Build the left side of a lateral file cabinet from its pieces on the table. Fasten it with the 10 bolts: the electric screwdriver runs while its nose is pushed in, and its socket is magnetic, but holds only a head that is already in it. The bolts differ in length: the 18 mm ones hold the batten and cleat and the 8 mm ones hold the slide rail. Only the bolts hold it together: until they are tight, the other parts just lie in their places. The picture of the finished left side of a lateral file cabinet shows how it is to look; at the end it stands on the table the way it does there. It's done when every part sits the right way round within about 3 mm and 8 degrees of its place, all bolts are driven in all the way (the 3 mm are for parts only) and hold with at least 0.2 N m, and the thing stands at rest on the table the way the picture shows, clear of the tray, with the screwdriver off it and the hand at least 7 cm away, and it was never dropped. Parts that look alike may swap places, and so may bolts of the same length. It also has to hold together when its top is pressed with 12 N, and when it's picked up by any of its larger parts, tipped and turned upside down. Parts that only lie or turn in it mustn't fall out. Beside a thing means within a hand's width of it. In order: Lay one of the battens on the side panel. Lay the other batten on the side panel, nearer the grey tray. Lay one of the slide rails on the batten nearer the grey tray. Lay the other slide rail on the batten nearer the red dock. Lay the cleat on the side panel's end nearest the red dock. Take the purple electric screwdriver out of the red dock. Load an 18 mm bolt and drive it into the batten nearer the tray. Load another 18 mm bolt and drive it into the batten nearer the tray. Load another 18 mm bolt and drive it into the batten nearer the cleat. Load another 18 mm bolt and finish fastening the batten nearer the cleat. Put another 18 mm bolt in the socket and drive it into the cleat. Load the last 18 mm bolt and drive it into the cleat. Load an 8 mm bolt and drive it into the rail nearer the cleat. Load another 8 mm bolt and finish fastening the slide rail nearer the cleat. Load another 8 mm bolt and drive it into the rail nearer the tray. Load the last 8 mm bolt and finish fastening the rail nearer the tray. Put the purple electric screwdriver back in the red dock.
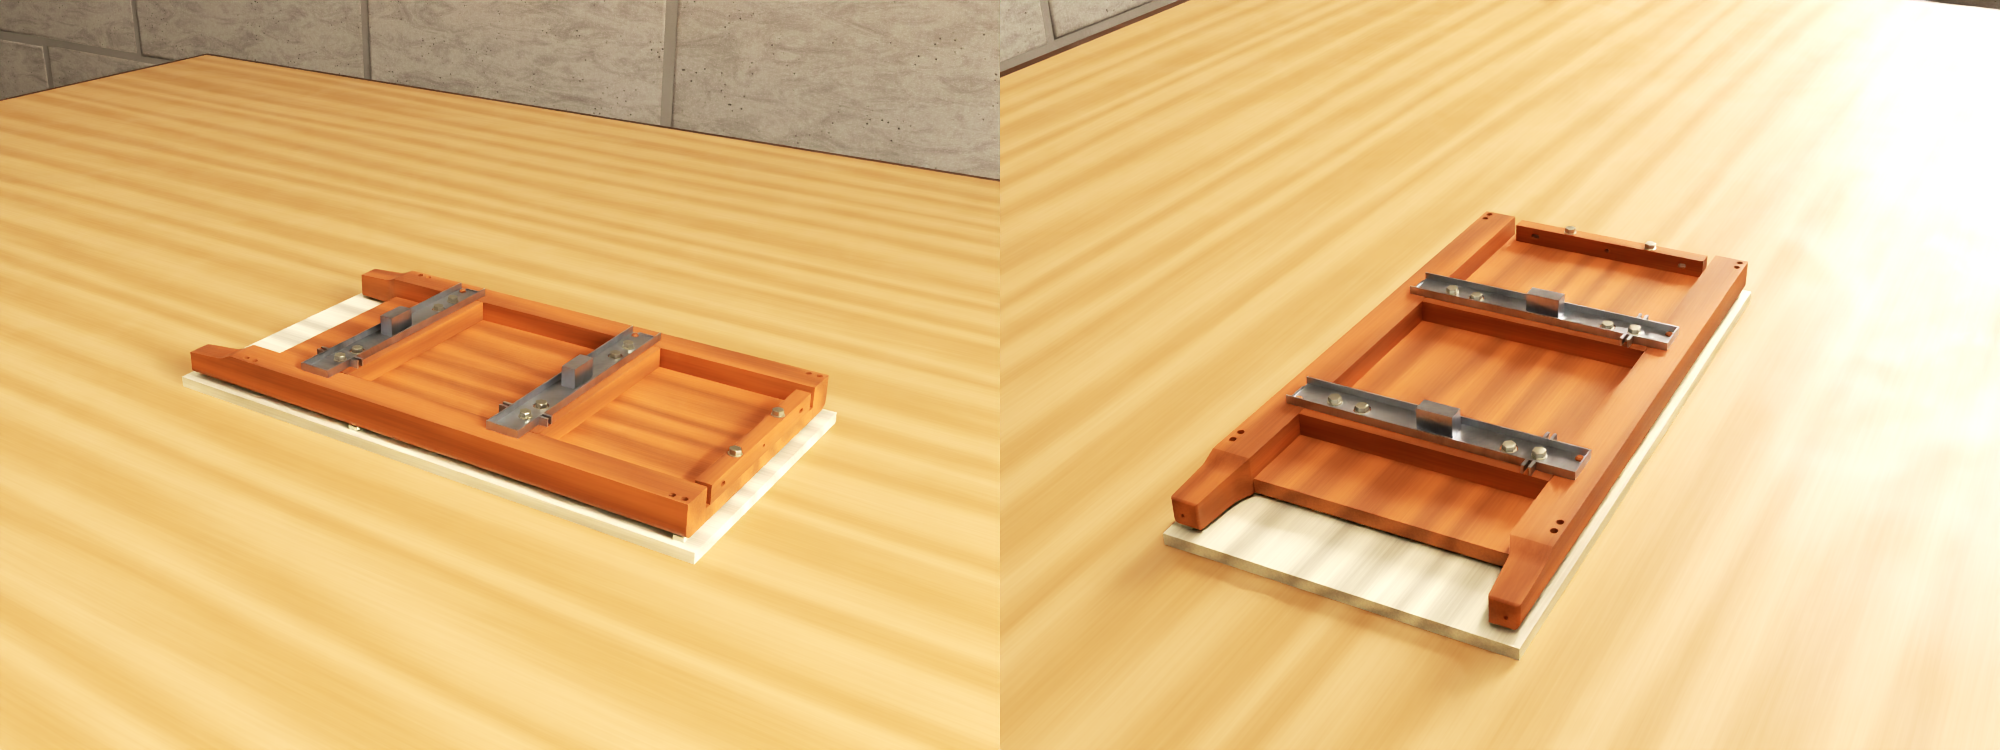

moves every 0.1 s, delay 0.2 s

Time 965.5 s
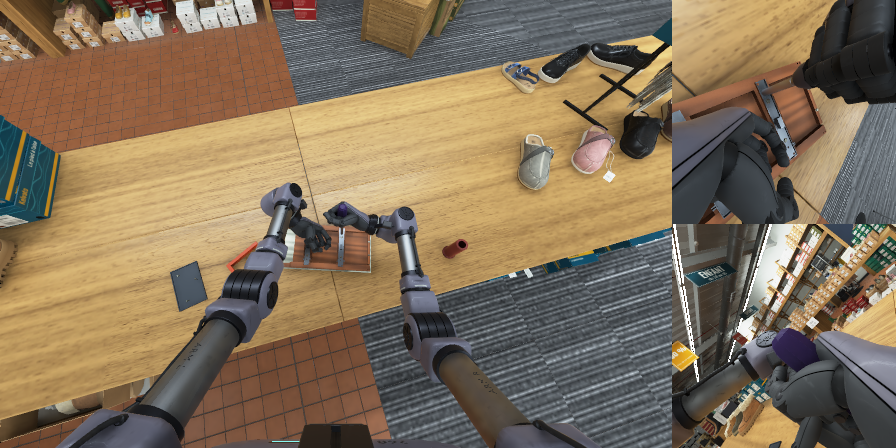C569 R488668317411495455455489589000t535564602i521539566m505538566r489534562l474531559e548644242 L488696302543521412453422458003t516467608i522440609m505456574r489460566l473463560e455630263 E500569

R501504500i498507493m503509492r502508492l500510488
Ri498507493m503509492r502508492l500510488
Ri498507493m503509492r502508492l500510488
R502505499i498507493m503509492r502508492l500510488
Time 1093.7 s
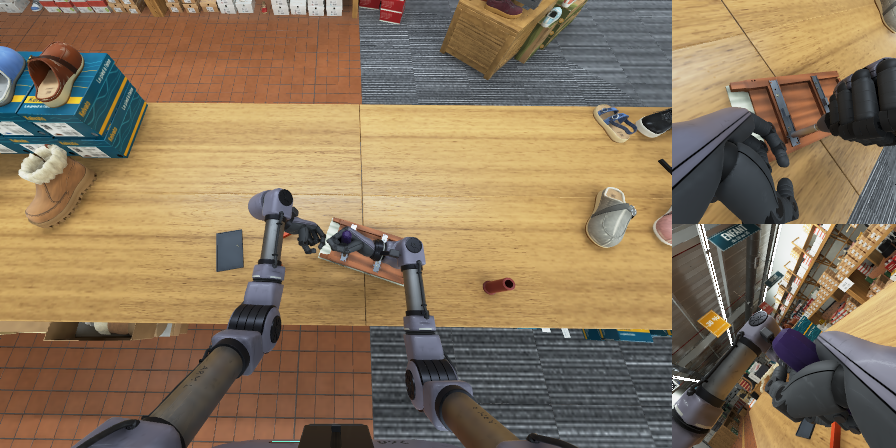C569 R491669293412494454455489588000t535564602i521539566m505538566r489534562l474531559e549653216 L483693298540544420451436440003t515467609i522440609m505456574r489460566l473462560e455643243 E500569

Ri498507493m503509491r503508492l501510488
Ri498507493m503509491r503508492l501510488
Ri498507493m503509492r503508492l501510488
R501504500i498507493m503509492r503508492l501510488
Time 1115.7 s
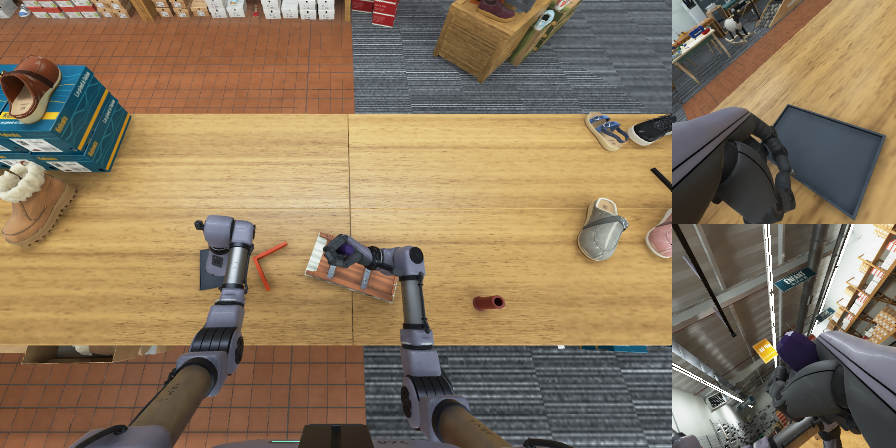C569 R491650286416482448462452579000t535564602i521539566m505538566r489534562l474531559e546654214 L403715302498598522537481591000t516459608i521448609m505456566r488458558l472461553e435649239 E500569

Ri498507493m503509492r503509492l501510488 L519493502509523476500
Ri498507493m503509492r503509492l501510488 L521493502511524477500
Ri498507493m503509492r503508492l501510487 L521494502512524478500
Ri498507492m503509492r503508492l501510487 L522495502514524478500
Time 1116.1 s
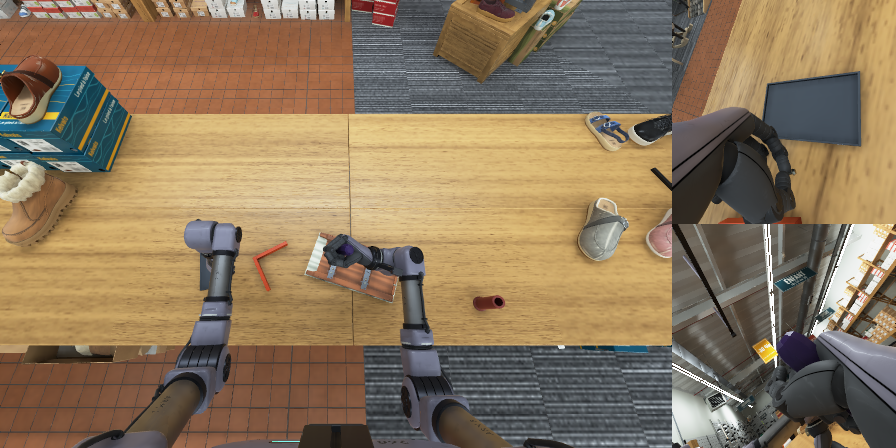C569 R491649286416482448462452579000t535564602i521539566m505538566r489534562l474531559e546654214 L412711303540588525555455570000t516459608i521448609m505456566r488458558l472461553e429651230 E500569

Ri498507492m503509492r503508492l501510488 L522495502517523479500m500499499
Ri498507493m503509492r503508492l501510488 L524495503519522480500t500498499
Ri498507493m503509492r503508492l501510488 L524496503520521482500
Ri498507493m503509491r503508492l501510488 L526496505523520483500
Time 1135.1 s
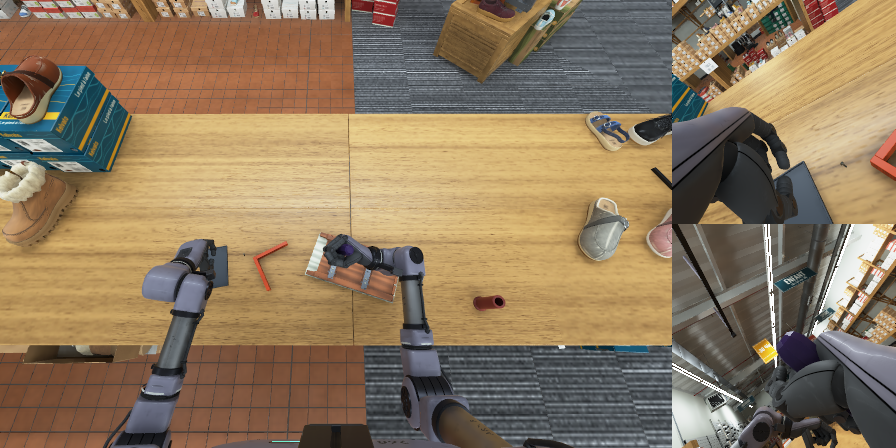C569 R491649286416482448462452579000t535564602i521539566m505538566r489534562l474531559e546654214 L402694300503600500526499403000t516464609i522443609m505456574r489460566l473463560e408645195 E500569

Ri498507493m504509492r503508492l501510488 L508508502501468498500
Ri498507493m504509492r503508492l501510488 L508509503501468498500
Ri498507493m504509492r503508492l501510488 L508509503502468498500
Ri498507493m504509492r503508492l501510488 L508509503502468498500
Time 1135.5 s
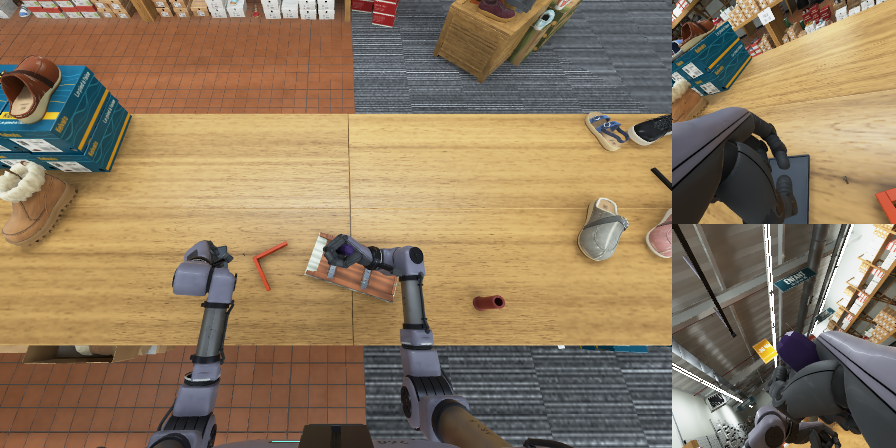C569 R491649286416482448462452579000t535564602i521539566m505538566r489534562l474531559e546654214 L405697301507600504568498426000t516464609i522443609m505456574r489460566l473463560e425652199 E500569

Ri498507493m504509492r503508492l501510488 L509510502502468498500
Ri498507493m504509492r503508492l501510487 L509510502503468499500
Ri498507493m504509492r503508492l501510487 L510510503503467499500
Ri498507493m504509492r503508492l501510488 L510510504503468499500
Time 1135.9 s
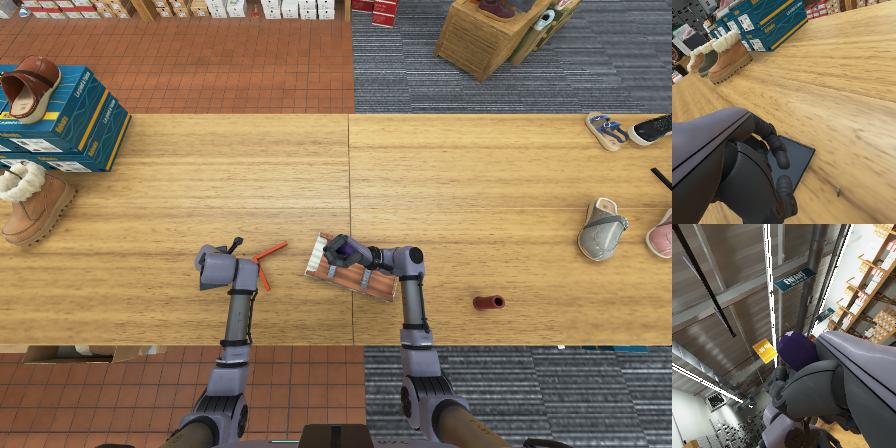C569 R491649286416481448462452579000t535564602i521539566m505538566r489534562l474531559e546654214 L408701302507599511594497466000t516464609i522443609m505456574r489460566l473463560e440654207 E500569

Ri498507493m504509492r503508492l501510488 L509510504503469500500
Ri498507493m504509492r503508492l501510488 L509511503503469500500
Ri498507493m504509492r503508492l501510488 L510512503503468500500
Ri498507493m504509492r503508492l501510488 L510513504503468500500
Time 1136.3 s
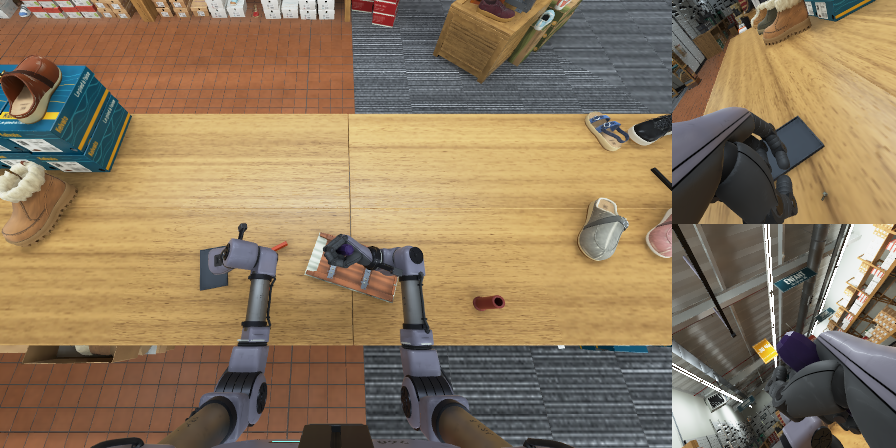C569 R491649286416481448462452579000t535564602i521539566m505538566r489534562l474531559e546654214 L412705304501598518599497514000t516464609i522443609m505456574r489460566l473463560e449654217 E500569

Ri498507493m504509492r503508492l501510488 L510513505503469501500
Ri498507493m504509492r503508492l501510488 L509514504502471501500
Ri498507493m504509492r503508492l501510488 L507515503501479501500
Ri498507493m504509492r503508492l501510488 L504514502501488500500
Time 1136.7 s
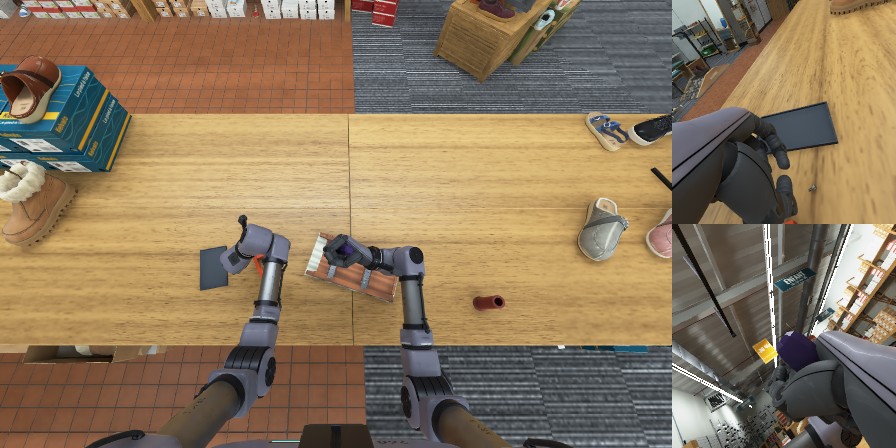C569 R491649286416482448462452579000t535564602i521539566m505538566r489534562l474531559e546654214 L416711306491597521582496557000t516464609i522443609m505456574r489460566l473463560e453652229 E500569

Ri498507493m504509491r503508492l501510488 L502509500501495500500
Ri498507492m504509491r503508492l501510488 L501504500500498500500
Ri498507492m504509492r503508492l501510488
Ri498507493m504509492r503508492l501510488
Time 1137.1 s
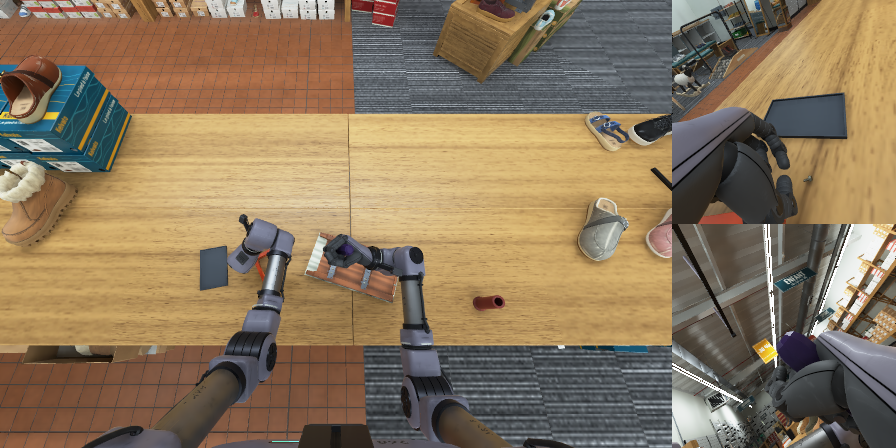C569 R491650286416482448462452579000t535564602i521539566m505538566r489534562l474531559e546654214 L418716306486597520572496570000t516464609i522443609m505456574r489460566l473463560e453650236 E500569

Ri498507493m504509492r503508492l501510488
Ri498507493m504509492r503508492l501510488
Ri498507493m504509492r503508492l501510488
Ri498507493m504509492r503508492l501510488
Ri498507493m504509492r503508492l501510488
Ri498507493m504509492r503508492l501510488
Ri498507493m504509492r503508492l501510488
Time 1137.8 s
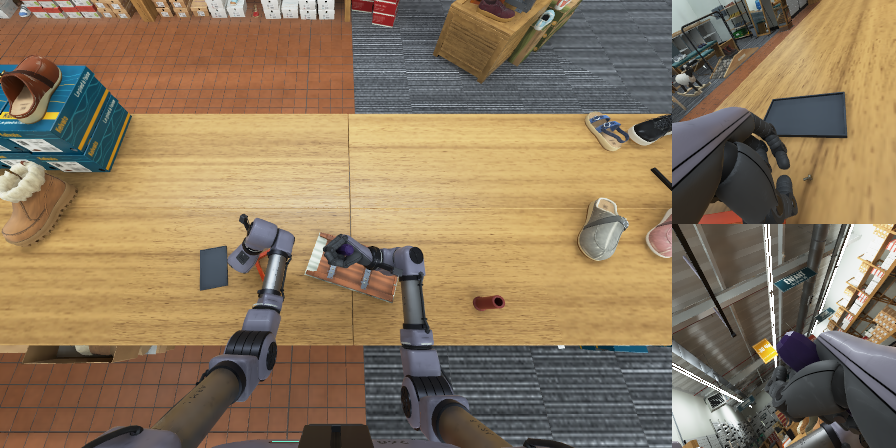C569 R491650286416482448462452579000t535564602i521539566m505538566r489534562l474531559e546654214 L418716306487597520572496570000t516464609i522443609m505456574r489460566l473463560e453650237 E500569

Ri498507493m504509492r503508492l501510488
Ri498507493m504509492r503508492l501510488
Ri498507493m504509492r503508492l501510488
Ri498507493m504509492r503508492l501510488 L500500500
Ri498507493m504509492r503508492l501510488
Ri498507493m504509492r503508492l501510487
Ri498507493m504509491r503508492l501510487
Ri498507493m504509491r503508492l501510488
Ri498507493m504509492r503508492l501510488
Ri498507493m504509492r503508492l501510488
Ri498507493m504509492r503508492l501510488
Ri498507493m504509492r503508492l501510488
Ri498507493m504509492r503508492l501510488
Ri498507493m504509492r503508492l501510488
Ri498507493m504509492r503508492l501510488
Ri498507493m504509492r503508492l501510488
Ri498507493m504509492r503509492l501510488
Ri498507493m504509492r503509492l501510488
Ri498507493m504509492r503508492l501510488
Ri498507492m504509492r503508492l501510488
Ri498507492m504509491r503508492l501510488
Ri498507493m504509491r503508492l501510488
Ri498507493m504509492r503508492l501510488
Ri498507493m504509492r503508492l501510488
Ri498507493m504509492r503508492l501510488
Ri498507493m504509492r503508492l501510488
Ri498507493m504509492r503508492l501510488
Ri498507493m504509492r503508492l501510488
Ri498507493m504509492r503508492l501510487
Ri498507493m504509491r503508492l501510487
Ri498507493m504509491r503508492l501510488
Ri498507493m504509492r503508492l501510488
Ri498507493m504509492r503508492l501510488
Ri498507492m504509492r503508492l501510488
Ri498507492m504509492r503508492l501510488
Ri498507493m504509492r503508491l501510488
Ri498507493m504509492r503508491l501510488
Ri498507493m504509492r503508492l501510488
Ri498507493m504509492r503508492l501510488
Ri498507493m504509492r503508492l501510488
Ri498507493m504509492r503508492l501510488
Ri498507493m504509492r503508492l501510488
Ri498507493m504509492r503508492l501510488
Ri498507493m504509492r503508492l501510488
Ri498507493m504509491r503508492l501510488
Ri498507493m504509491r503508492l501510488 L498505502
Ri498507493m504509492r503508492l501510488 L495511504
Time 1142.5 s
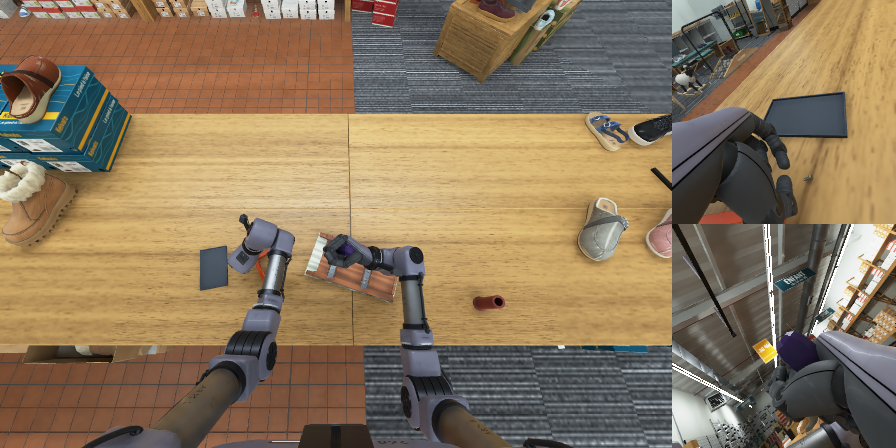C569 R491650286416482448462452579000t535564602i521539566m505538566r489534562l474531559e546654214 L418716306487597520572496570000t516464609i522443609m505456574r489460566l473463560e453650237 E500569

Ri498507493m504509492r503508492l501510488 L493514506
Ri498507493m504509492r503508492l501510488 L494514506
Ri498507493m504509492r503508492l501510488 L496512504
Ri498507493m504509492r503508492l501510488 L498508503
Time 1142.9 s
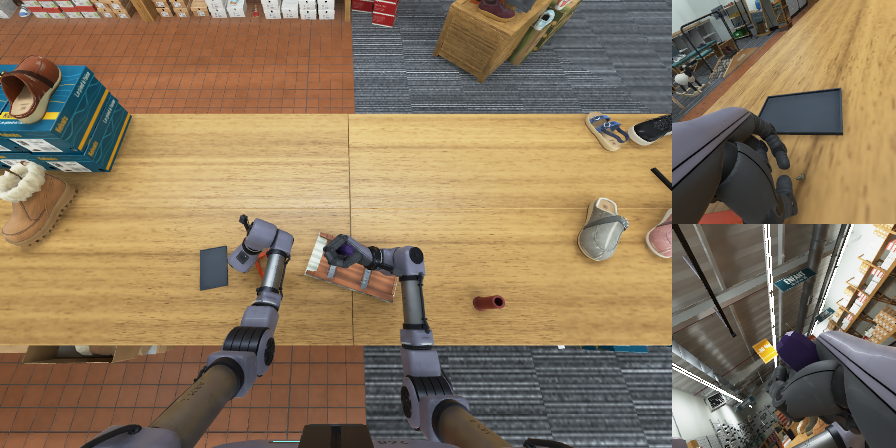C569 R491650286416482448462452579000t535564602i521539566m505538566r489534562l474531559e546654214 L416720308487597520572496570000t516464609i522443609m505456574r489460566l473463560e452649240 E500569

Ri498507493m504509492r503508492l501510488 L499505502
Ri498507493m504509492r503508492l501510488 L500504501
Ri498507493m504509492r503508492l501510488
Ri498507493m504509492r503508492l501510488 Lt500501501
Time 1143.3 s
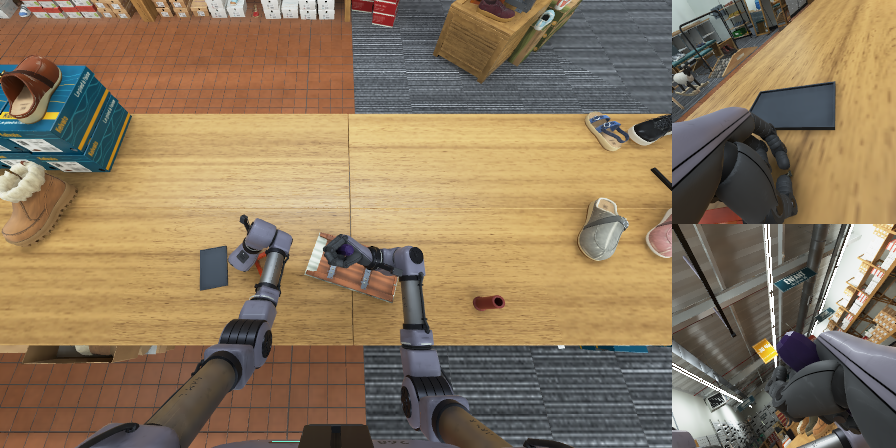C569 R491649286416482448462452579000t535564602i521539566m505538566r489534562l474531559e546654214 L415724309487597520571496570000t515464608i522443609m505456574r489460566l473463560e451648243 E500569

Ri498507493m504509492r503508492l501510488
Ri498507493m504509492r503508492l501510488 Lt500502501
Ri498507493m504509492r503508492l501510488 Li500499501
Ri498507493m504509491r503508492l501510488 Lt500502502
Ri498507493m504509491r503508492l501510488
Ri498507493m504509492r503508492l501510488
Ri498507493m504509492r503508492l501510488
Ri498507493m504509492r503508492l501510488
Ri498507493m504509492r503508492l501510488 Li500499502
Ri498507492m504509492r503508492l501510488 Lt500503503
Ri498507492m504509492r503508492l501510488
Ri498507493m504509492r503508492l501510488
Ri498507493m504509492r503508492l501510488 Li500498501
Ri498507493m504509492r503508492l501510488
Ri498507493m504509492r503508492l501510488
Ri498507493m504509492r503508492l501510488 Li500498501
Ri498507493m504509492r503508492l501510488 Lt500504503
Ri498507493m504509492r503508492l501510488
Ri498507493m504509491r503508492l501510488 Li500497501
Ri498507493m504509491r503508492l501510488
Ri498507493m504509492r503508492l501510488
Ri498507493m504509492r503508492l501510488 Lt500505503
Ri498507493m504509492r503508492l501510488 Lt501505503i500499501
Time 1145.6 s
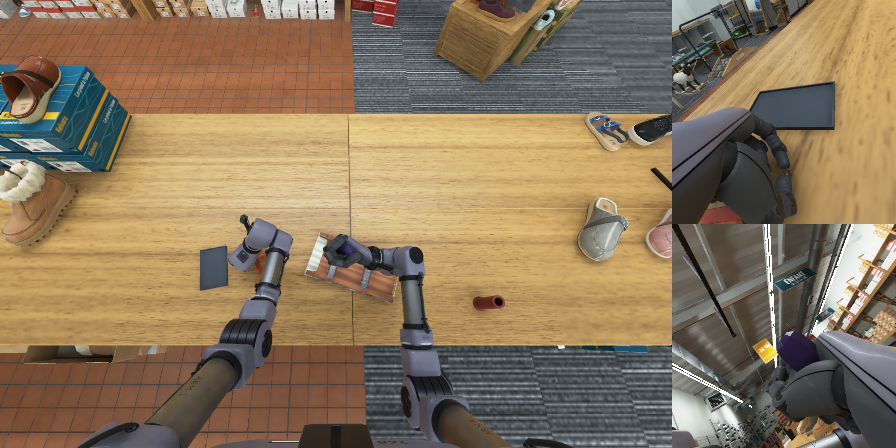C569 R491650286416482448462452579000t535564602i521539566m505538566r489534562l474531559e546654214 L415724309486597520572496570000t516464608i522442610m505456574r489460566l473463560e451648243 E500569

Ri498507493m504509492r503508492l501510488
Ri498507493m504509492r503508492l501510488
Ri498507493m504509492r503508492l501510488 Lt500505503
Ri498507493m504509492r503508492l501510488
Ri498507493m504509492r503508492l501510488
Ri498507493m504509492r503508492l501510488 Li500499501
Ri498507493m504509492r503508492l501510488 Lt499505503
Ri498507493m504509492r503508492l501510488
Ri498507493m504509491r503508492l501510488 Li500500501
Ri498507493m504509491r503508492l501510488
Ri498507493m504509492r503508492l501510488
Ri498507493m504509492r503508492l501510488
Ri498507493m504509492r503508492l501510488
Ri498507493m504509492r503508492l501510488
Ri498507493m504509492r503508492l501510488
Ri498507493m504509492r503508492l501510488 Lt499504503
Ri498507493m504509492r503508492l501510488 Li500499500
Ri498507493m504509492r503508492l501510488
Ri498507493m504509492r503508492l501510488
Ri498507493m504509492r503508492l501510488 Lt499505503
Ri498507492m504509492r503508492l501510488
Ri498507492m504509491r503508492l501510488 Lt500499501i500504500
Ri498507493m504509491r503508492l501510488 Lt500496500i500505500
Ri498507493m504509492r503509492l501510488 Li500505500
Ri498507493m504509492r503509492l501510488 Li500505500
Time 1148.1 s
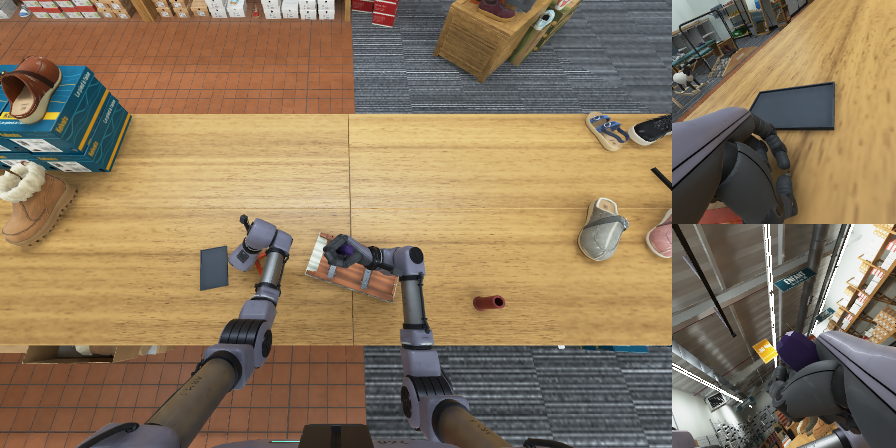C569 R491649286416482448462452579000t535564602i521539566m505538566r489534562l474531559e546654214 L415724310487597520572496570000t516464608i522444610m505456574r489460566l473463560e451648243 E500569

Ri498507493m504509492r503508492l501510488 Lt500497500
Ri498507493m504509492r503508492l501510488 Lt500501500i500501500
Ri498507493m504509492r503508492l501510488 Lt500499499i500502498m500500498r500500498l500499498
Ri498507493m504509492r503508492l501510488 Lt501498499m500500497r500500497l500500497
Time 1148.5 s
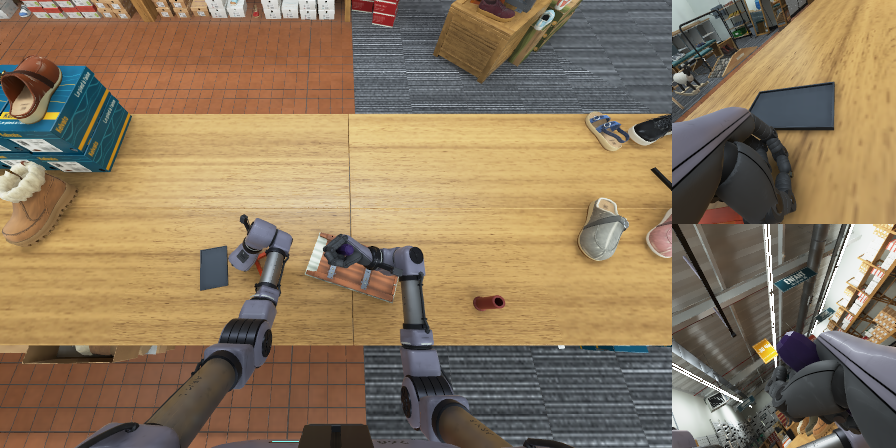C569 R491649286416482448462452579000t535564602i521539566m505538566r489534562l474531559e546654214 L415724310486597520571496570000t516461608i521449610m505456574r489460566l473463560e451648243 E500569

Ri498507493m504509492r503508492l501510487 L501502499i500503498m500500497
Ri498507493m504509492r503508492l501510487 Lm500500497r500500497l500500498
Ri498507493m504509492r503508492l501510488 L501501499m500500497r500500497l500500498
Ri498507493m504509492r503508492l501510488 Lm500500497l500500498
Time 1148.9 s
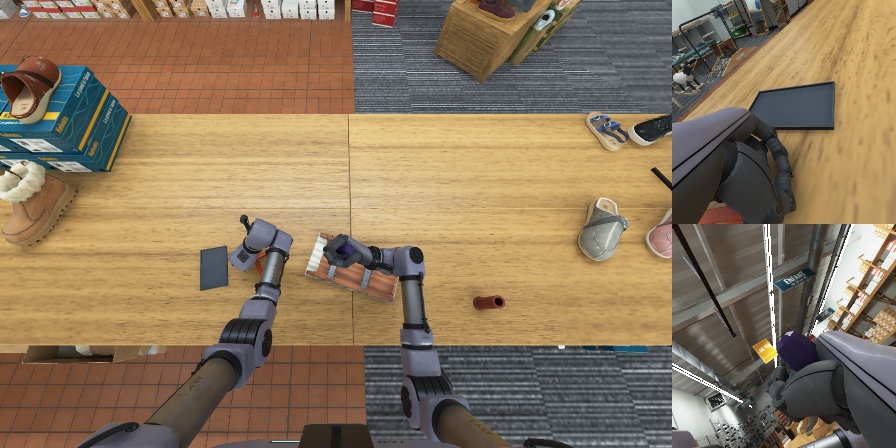C569 R491649286416482448462452579000t535564602i521539566m505538566r489534562l474531559e546654214 L415724309486597520571496570000t516461607i521449609m505456571r489460564l473463557e451648243 E500569

Ri498507493m504509491r503508492l501510488 L501500499m500500497r500500497l500500498
Ri498507493m504509491r503508492l501510488 L500499500m500500497l500499498
Ri498507493m504509491r503508492l501510488 L500499500r500499498
Ri498507493m504509492r503508492l501510488 L500497501t500498499l500499499
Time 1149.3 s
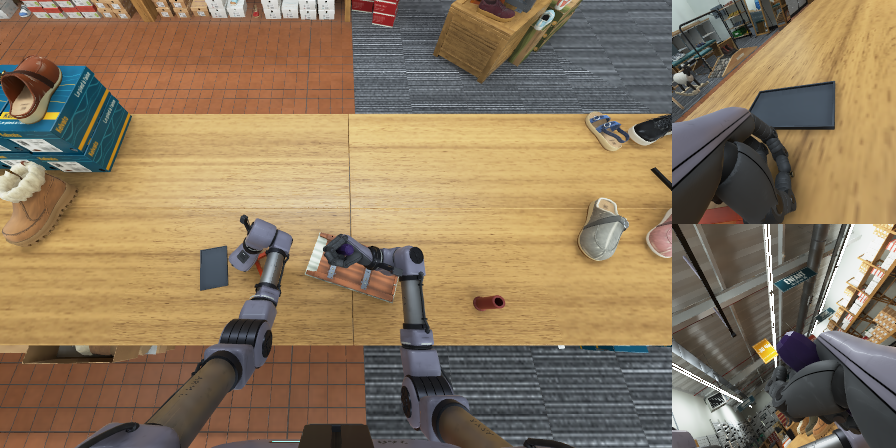C569 R491649286416482448462452579000t535564602i521539566m505538566r489534562l474531559e546654214 L415724309487597520572496570000t516461607i521449609m505456567r489459560l473462554e451648243 E500569

Ri498507493m504509492r503508492l501510488 L500496500r500499499l500499499
Ri498507493m504509492r503508492l501510488 L500495500
Ri498507492m504509492r503508492l501510488 L500495499
Ri498507492m504509492r503508492l501510488
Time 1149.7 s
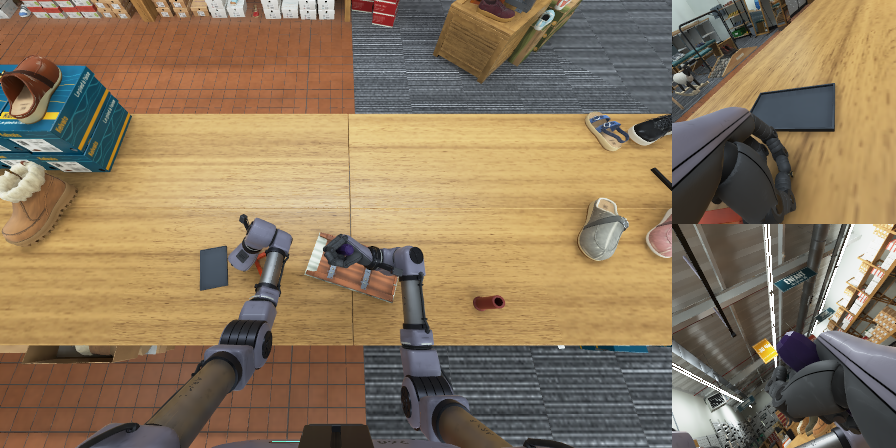C569 R491649286416482448462452579000t535564602i521539566m505538566r489534562l474531559e546654214 L415723309487597520572496570000t516461607i521449609m505456566r488458558l473461553e451648242 E500569

Ri498507493m504509492r503508492l501510488
Ri498507493m504509492r503508492l501510488
Ri498507493m504509492r503508492l501510488
Ri498507493m504509492r503508491l501510488
Ri498507493m504509491r503508491l501510488
Ri498507493m504509491r503508492l501510488
Ri498507493m504509492r503508492l501510488
Ri498507493m504509492r503508492l501510488
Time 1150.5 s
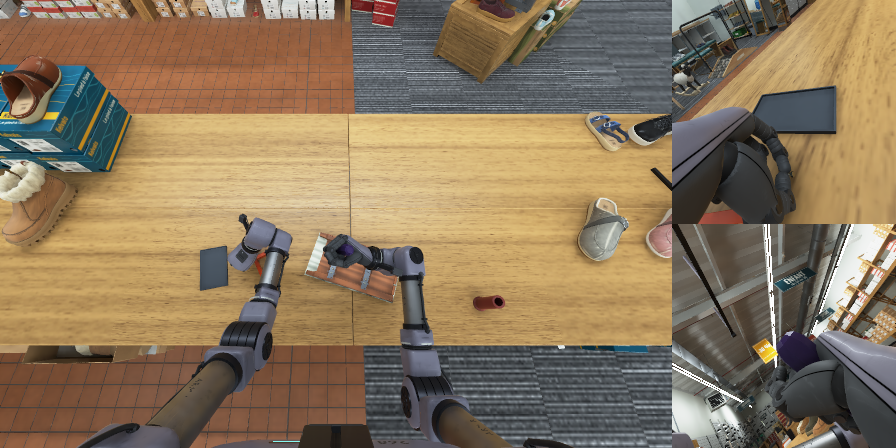C569 R491649286416482448462452579000t535564602i521539566m505538566r489534562l474531559e546654214 L415722309487597520572496570000t516461607i521449609m505456566r488458558l473461553e451648242 E500569

Ri498507493m504509492r503508492l501510488
Ri498507493m504509492r503508492l501510488
Ri498507493m504509492r503508492l501510488
Ri498507493m504509492r503508492l501510488
Ri498507493m504509492r503508492l501510488
Ri498507493m504509492r503508492l501510488
Ri498507493m504509492r503508492l501510488
Ri498507493m504509492r503508492l501510488
Ri498507493m504509492r503508492l501510488
Ri498507493m504509492r503508492l501510488
Ri498507493m504509491r503508492l501510488
Ri498507493m504509491r503508492l501510488
Ri498507493m504509492r503508492l501510488
Ri498507493m504509492r503508492l501510488
Ri498507493m504509492r503508492l501510488
Ri498507493m504509492r503508492l501510488
Ri498507493m504509492r503508492l501510488
Ri498507493m504509492r503508492l501510488
Ri498507493m504509492r503508492l501510488
Ri498507493m504509492r503508492l501510488
Ri498507493m504509492r503508492l501510488
Ri498507493m504509492r503508492l501510488
Ri498507493m504509491r503508492l501510488
Ri498507493m504509491r503508492l501510488
Ri498507493m504509492r503508492l501510488
Ri498507493m504509492r503508492l501510488
Ri498507493m504509492r503508492l501510488
Ri498507493m504509492r503508492l501510488
Ri498507492m504509492r503508492l501510488
Ri498507492m504509492r503508492l501510488
Ri498507493m504509492r503508492l501510488
Ri498507493m504509492r503508492l501510488
Ri498507493m504509492r503508492l501510488
Ri498507493m504509492r503508492l501510488
Ri498507493m504509492r503508492l501510488
Ri498507493m504509491r503508492l501510488
Ri498507493m504509491r503508492l501510488 L504494501500501498500
Ri498507493m504509492r503508492l501510488 L509487501499503495500
Ri498507493m504509492r503508492l501510488 L512485500499509488500
Ri498507493m504509492r503508492l501510488 L513487500498514480500
Ri498507493m504509492r503508492l501510488 L514488500498518475500
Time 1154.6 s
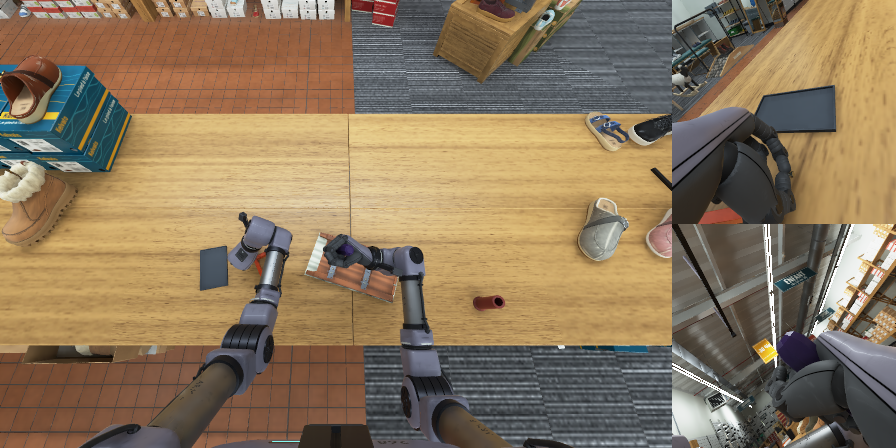C569 R491649286416482448462452579000t535564602i521539566m505538566r489534562l474531559e546654214 L418718309493598519574492567000t516461607i521449609m505456566r488458558l473461553e452649240 E500569

Ri498507493m504509492r503508492l501510488 L515489501500520474500
Ri498507493m504509492r503508492l501510488 L516491501503521474500
Ri498507493m504509492r503508492l501510488 L518493500505521475500
Ri498507493m504509492r503508492l501510488 L519494501508522475500
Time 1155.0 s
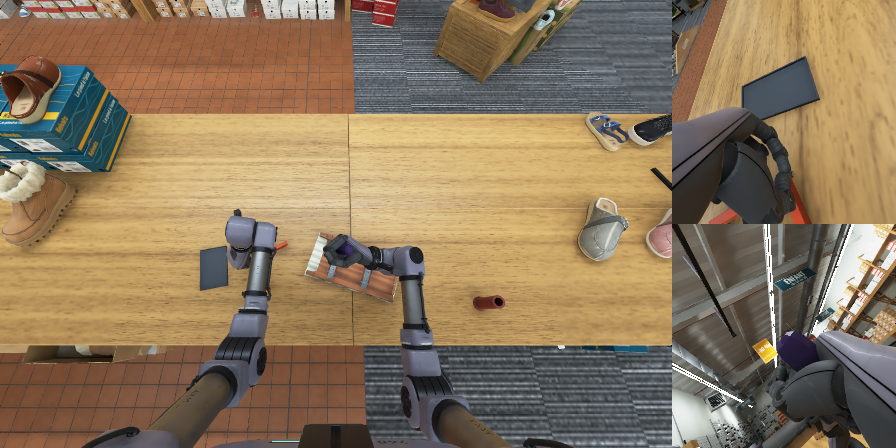C569 R491649286416482448462452579000t535564602i521539566m505538566r489534562l474531559e546654214 L426713309532593515582464546000t515461607i521449609m505456566r488458558l473461553e448651234 E500569

Ri498507493m504509492r503508492l501510488 L519495502511521476500
Ri498507493m504509492r503508492l501510488 L520495501514521477500
Ri498507493m504509491r503508492l501510488 L520495501516521478500
Ri498507493m504509491r503508492l501510488 L521495500518519480500
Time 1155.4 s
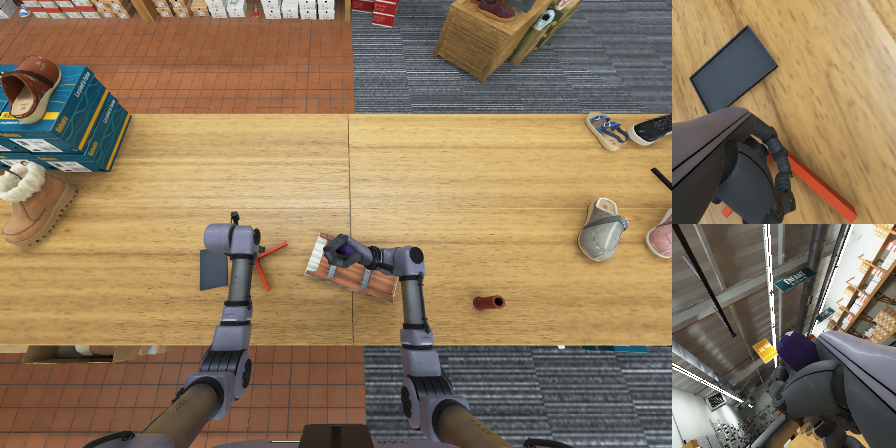C569 R491649286416482448462452579000t535564602i521539566m505538566r489534562l474531559e546654214 L436710309567574510572432513000t515460607i521449609m505456566r488458558l473461553e440653228 E500569

Ri498507493m504509491r503508492l501510488 L523495500521518481500
Ri498507493m504509492r503508492l501510488 L524496500524516483500
Ri498507493m504509492r503508492l501510488 L526495500526514484500
Ri498507493m504509492r503508492l501510488 L527494500528512486500
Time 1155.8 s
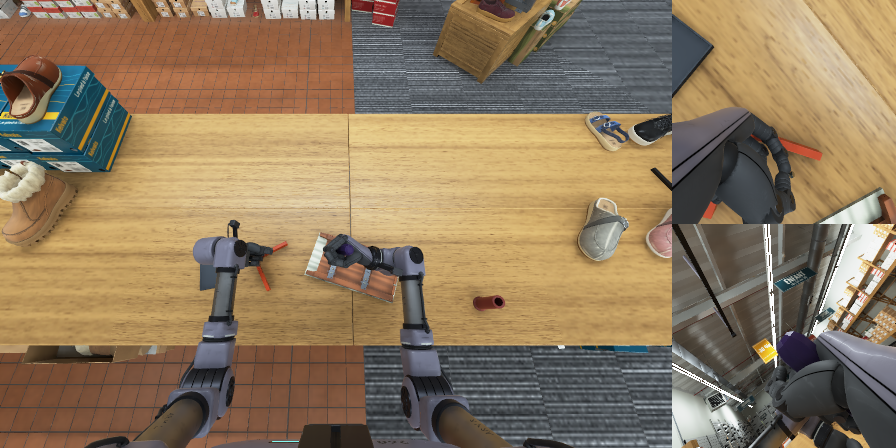C569 R491649286416482448462452579000t535564602i521539566m505538566r489534562l474531559e546654214 L446707309587550504549417473000t515460607i521449609m505456566r488458558l473461553e431653219 E500569

Ri498507493m504509492r503508492l501510488 L529494500530509488500
Ri498507493m504509492r503508492l501510488 L530495500530506490500
Ri498507493m504509492r503509492l501510488 L532495499532503493500
Ri498507493m504509492r503509492l501510488 L533495499533499496500
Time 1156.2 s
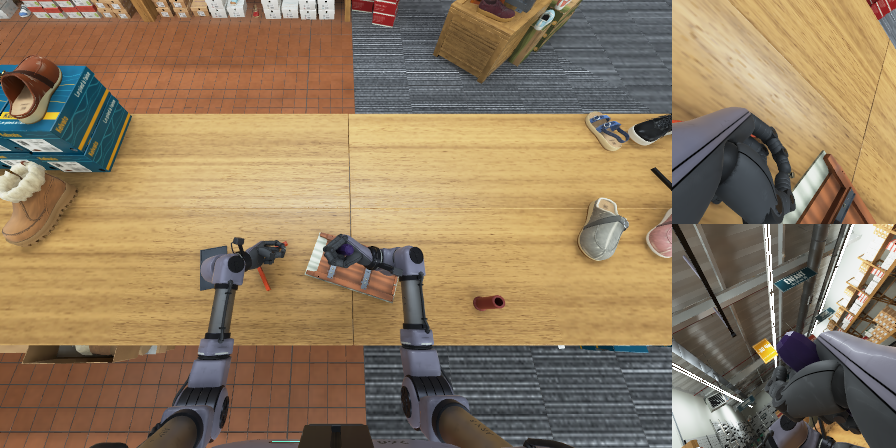C569 R491649286416482448462452579000t535564602i521539566m505538566r489534562l474531559e546654214 L459703309595530505526430434000t515460607i521449609m505456566r488458558l473461553e430653210 E500569

Ri498507493m504509492r503508492l501510488 L536495498533496497500t501498499
Ri498507493m504509492r503508492l501510487 L539496498531492500500
Ri498507493m504509492r503508492l501510487 L542496499529489502500
Ri498507493m504509492r503508492l501510488 L537498499520490503500
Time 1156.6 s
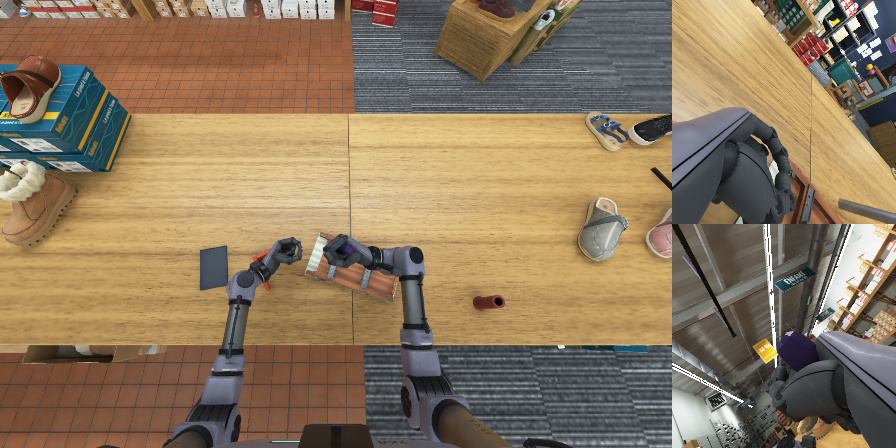C569 R488647281417482448461452579000t535564602i521539566m505538566r489534562l474531559e544651210 L471697304596519518524467408000t515460607i521450609m505456566r488458558l473461553e435651197 E500569

Ri498507493m504509491r503508492l501510488 L527500499509495502500
Ri498507492m504509491r503508492l501510488 L515500499
Ri498507492m504509491r503508492l501510488 L507500499
Ri498507493m504509492r503508492l501510488
